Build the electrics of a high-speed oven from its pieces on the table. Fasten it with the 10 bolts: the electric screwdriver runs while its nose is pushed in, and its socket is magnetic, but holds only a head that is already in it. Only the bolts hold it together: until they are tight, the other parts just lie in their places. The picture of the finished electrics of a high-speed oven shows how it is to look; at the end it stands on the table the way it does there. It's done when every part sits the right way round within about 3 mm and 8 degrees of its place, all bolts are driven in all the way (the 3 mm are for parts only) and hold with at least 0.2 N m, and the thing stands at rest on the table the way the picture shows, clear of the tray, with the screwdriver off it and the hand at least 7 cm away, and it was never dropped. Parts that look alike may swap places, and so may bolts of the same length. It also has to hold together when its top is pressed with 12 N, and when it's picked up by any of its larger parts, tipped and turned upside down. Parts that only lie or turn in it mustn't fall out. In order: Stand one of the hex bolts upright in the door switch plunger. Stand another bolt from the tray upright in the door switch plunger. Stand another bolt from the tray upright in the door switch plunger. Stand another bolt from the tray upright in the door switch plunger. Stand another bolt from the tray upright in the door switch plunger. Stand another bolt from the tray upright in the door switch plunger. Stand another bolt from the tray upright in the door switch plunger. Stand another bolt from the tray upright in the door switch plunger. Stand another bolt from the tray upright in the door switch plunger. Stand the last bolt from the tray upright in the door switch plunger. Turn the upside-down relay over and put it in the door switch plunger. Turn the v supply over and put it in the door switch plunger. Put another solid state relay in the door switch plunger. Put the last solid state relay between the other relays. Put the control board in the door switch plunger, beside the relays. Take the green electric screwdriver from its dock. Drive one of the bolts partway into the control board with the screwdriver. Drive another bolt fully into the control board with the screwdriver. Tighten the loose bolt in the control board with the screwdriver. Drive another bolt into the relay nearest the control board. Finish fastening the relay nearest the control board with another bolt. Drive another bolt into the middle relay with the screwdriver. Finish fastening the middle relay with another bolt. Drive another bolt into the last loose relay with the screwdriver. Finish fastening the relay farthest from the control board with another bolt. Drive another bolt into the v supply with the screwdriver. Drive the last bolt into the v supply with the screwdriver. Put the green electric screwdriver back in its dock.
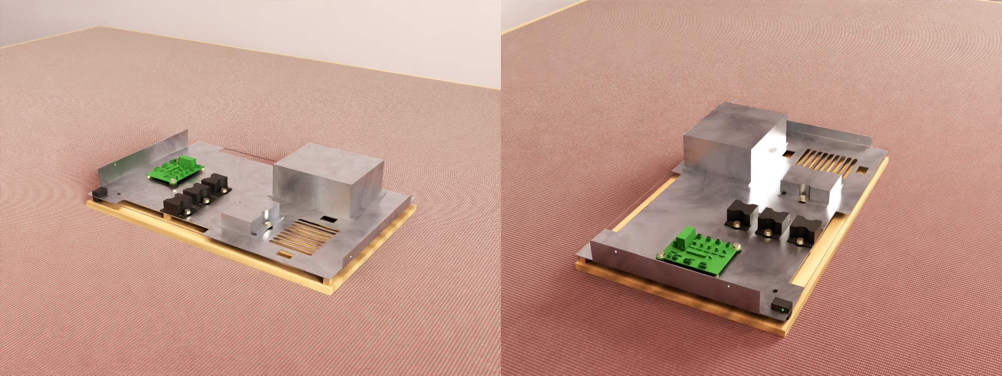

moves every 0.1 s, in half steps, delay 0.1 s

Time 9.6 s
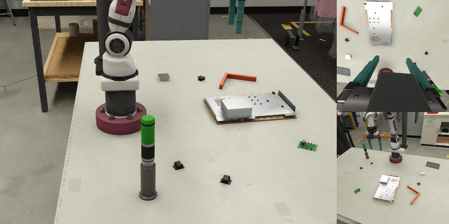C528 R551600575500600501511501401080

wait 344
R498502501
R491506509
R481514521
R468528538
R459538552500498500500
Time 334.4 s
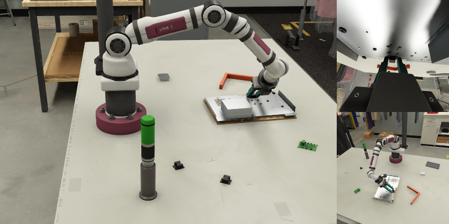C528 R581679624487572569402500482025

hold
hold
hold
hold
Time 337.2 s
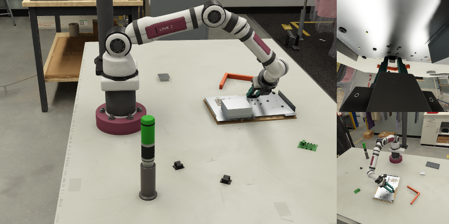C528 R581679624487572569402500482025

hold
hold
hold
hold
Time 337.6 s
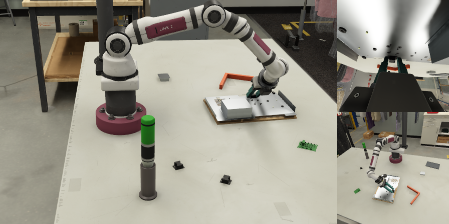C528 R581679624487572569402500482025

hold
hold
hold
hold
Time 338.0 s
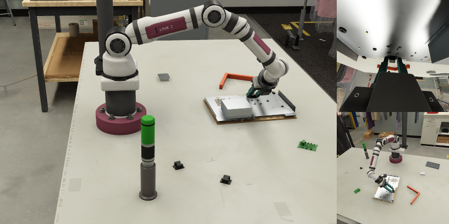C528 R581679624487572569402500482025

hold
hold
hold
hold
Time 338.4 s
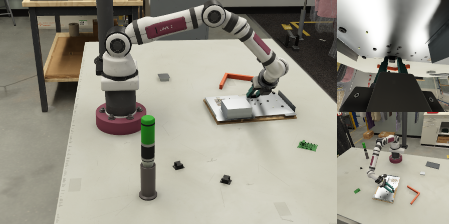C528 R581679624487572569402500482025

hold
hold
hold
hold
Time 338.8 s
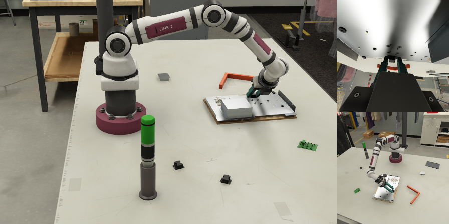C528 R581679624487572569402500482025

hold
hold
hold
hold
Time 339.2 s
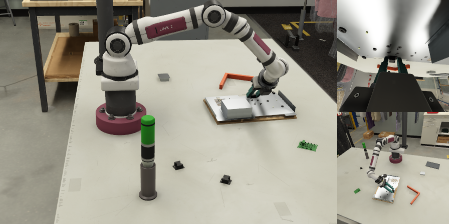C528 R581679624487572569402500482025

hold
hold
R501496497
R502490495
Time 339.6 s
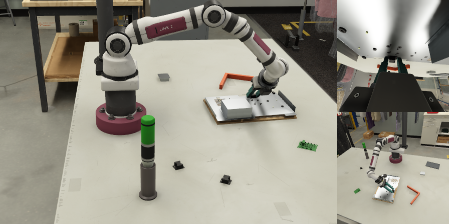C528 R581679624488572569402500482024

R503480492
R498472492
R486468498495498503500
R473468509489496505500
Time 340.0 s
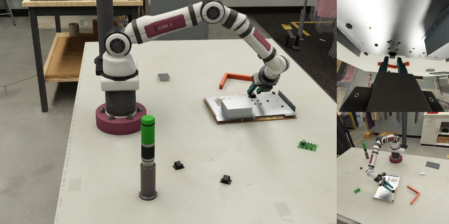C528 R580673622487573568402500482024

R457474522480496510500
R445482532473496513500
R438488538469494513500
R437490539466492513500
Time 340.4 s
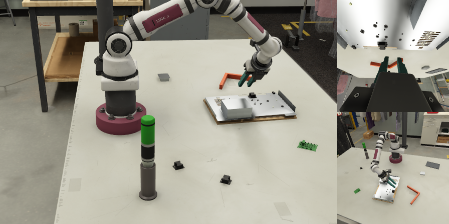C528 R569669628480582553403489480024

R434492538464492509500
R432494539463494507536
R434496542462494505500
R435498544464494505500
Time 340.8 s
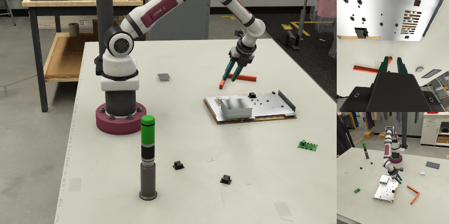C528 R555668637473592528404478480034

R435500544465494502500
R434502542463494498500
R436500541464494496500
R436498541466494495500
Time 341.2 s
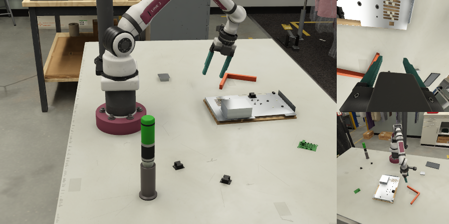C528 R541668646474597500405475483060

R435500539467494492500
R435502539466494490500
R436504541468494489500
R438506542469494487500
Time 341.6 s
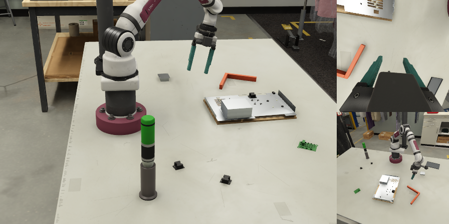C528 R527668655482595474404478485060

R438510542470494484500
R439512544470494481500
R441512543472494480500
R442512540474494479500
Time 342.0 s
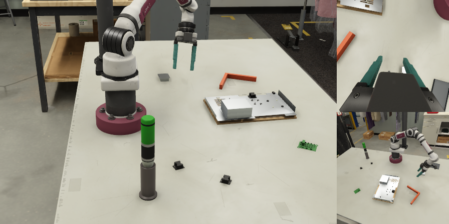C528 R514670664497588452402488484060

R441514539479496479500
R441514539482496482500
R445516532487498488500
R456520524495500494500
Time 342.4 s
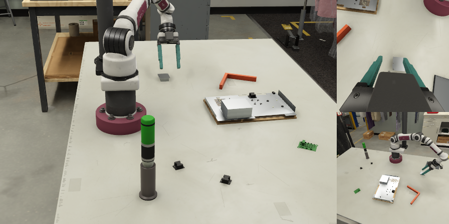C528 R500673672510579440402500483060

R473522513
R487522504
R493516499
R498510496
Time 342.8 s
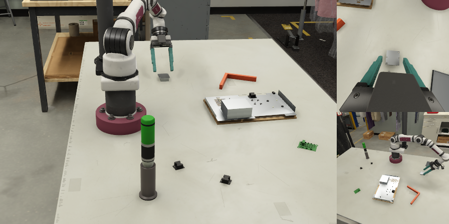C528 R497677673511579440402500483060

hold
hold
hold
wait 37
R500502500500498500493
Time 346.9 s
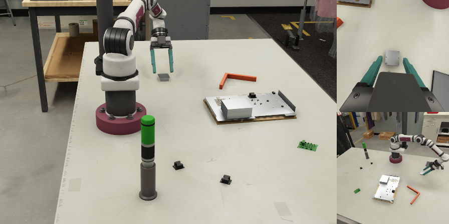C528 R497678673510579440402500483060

R501506497
R502510495
R503512492
R502514490
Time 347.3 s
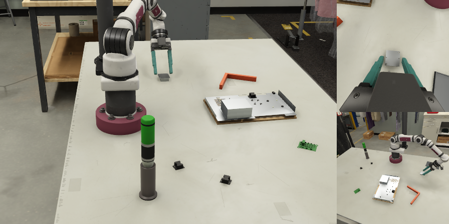C528 R497680672511579440402500482053

R502514490
R502512490
R501508493
R501506497
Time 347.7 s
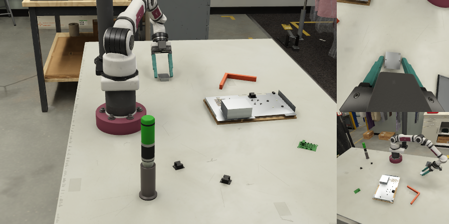C528 R498682670511579440402500482053

hold
R500500500
R500500500499500498492
R500500500
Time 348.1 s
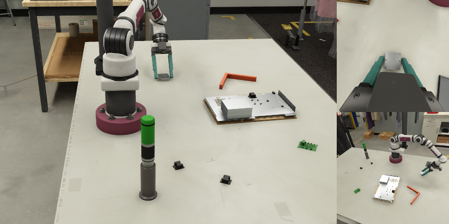C528 R498683670511579440402500482053

hold
R500500500500500500492
hold
hold
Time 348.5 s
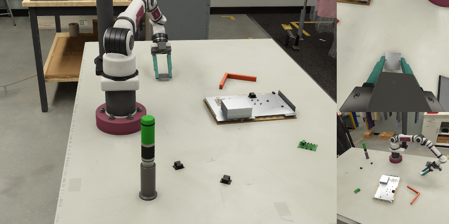C528 R498683670512579440402501482045

R500500500501500502492
hold
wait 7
R500496500
R500490500
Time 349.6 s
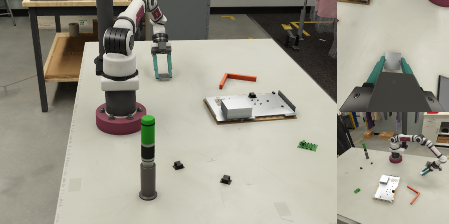C528 R498683670511579440402500482045

R503482501501500502500
R503474501503498505500
R507474501509496513500
R513480503515494521500
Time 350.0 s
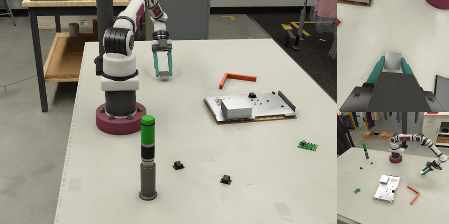C528 R498678670509581442402497480045

R517484503520494526500
R520488504524494526500
R521492505526492525500
R521492505524492526500
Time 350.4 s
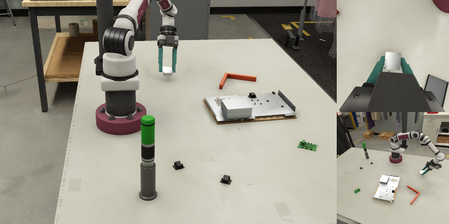C528 R502676671495590456405482474045

R522492504526492525500
R524494504527494522500
R524496504527494522500
R522496504527492522500
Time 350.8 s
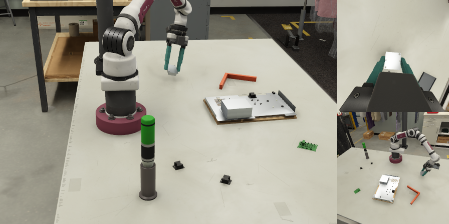C528 R507675672480595474411472464045

R522494504529492521500
R522496504530492521500
R522496504531492518500
R522496504531492518500
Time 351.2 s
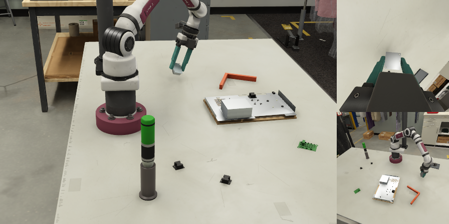C528 R512674673466594494419467452045

R522496504530492516500
R523496506532494515500
R526496507532494515500
R525496505532492515500
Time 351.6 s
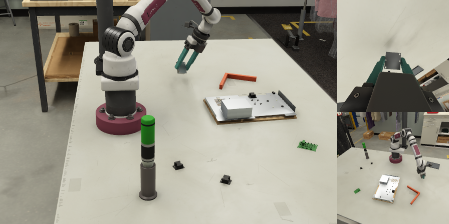C528 R517673675453587516426472439045

R522498504533492512500
R522498504535494512500
R522500504534492510500
R524500504536492509500
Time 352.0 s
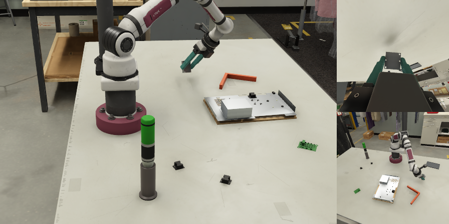C528 R522673676444576534432482429045

R524502504536494509500
R523504502533494508500
R519510502525494505500
R517516503517496503500
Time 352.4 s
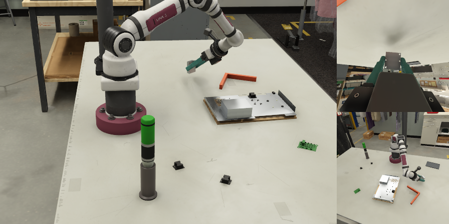C528 R527674676439563547436495423045

R510516502509498500500
R503512501504500500500
R501506502
hold
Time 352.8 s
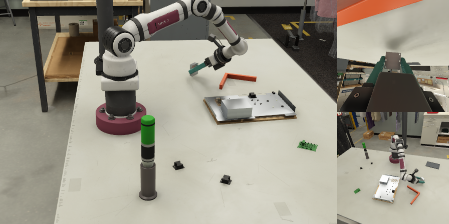C528 R529677677438560550437500422045

R500500500
hold
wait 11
R502502499501500502500
R501504497502500504500
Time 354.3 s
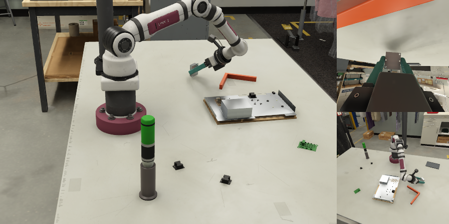C528 R529677677437560550437500422045

R501506497504502504500
R502506499504502504500
R502508499504500503500
R502508499
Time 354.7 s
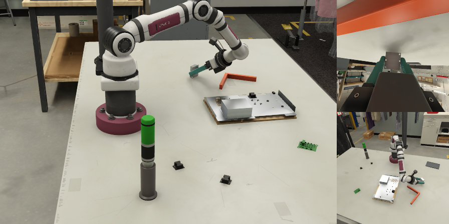C528 R529679676436556552437500422045

R503504501
R501502502
hold
hold
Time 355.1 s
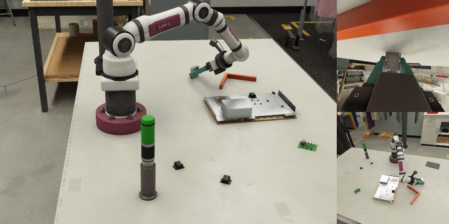C528 R529679677436556552437500423045

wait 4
R500502500501500502515
R500502500501500502511
R500502500500500500500
hold
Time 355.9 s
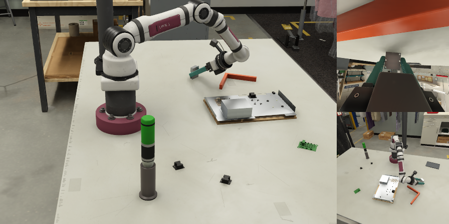C528 R529680677436556552437500423056

hold
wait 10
R500498500496500497500
R500498500490498494500
R498498501482498491500
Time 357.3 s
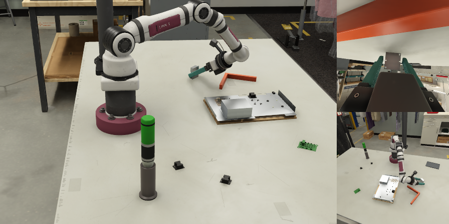C528 R529679677436558551437499422056

R500494500475496486500
R499492498470494481500
R500492500470496479500
R499492503469496478500
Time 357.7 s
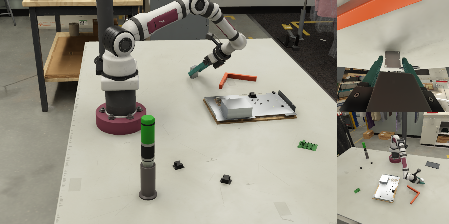C528 R529678676443573537439491421056

R499492503470494477500
R498492501470494477500
R498494501472496476500
R496494502474496475500
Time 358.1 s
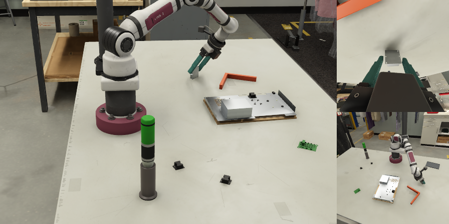C528 R529677677456588517439484422056

R496494502473496473500
R497494504473494473500
R496494504475494472500
R495494503477496471500
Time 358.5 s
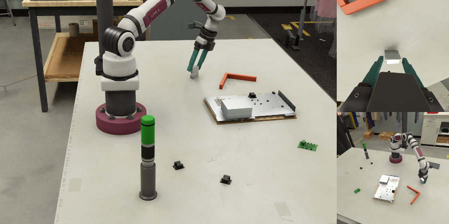C528 R528675677474596497439481423056

R496494502477496471500
R496494502479496471500
R496496502479496471500
R497494504479494468500
